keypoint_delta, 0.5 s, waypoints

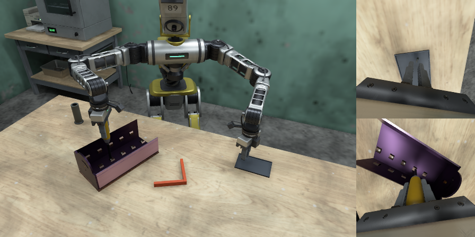R -291 652 827, 0 100 0, -5 0 -100, 31. L 298 786 839, 0 100 -1, 70 1 71, 13. Base. Camera 824, 0 58 82, 100 -1 0

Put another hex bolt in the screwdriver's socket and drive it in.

R502502501498500469500499530 L500500500 B500500500
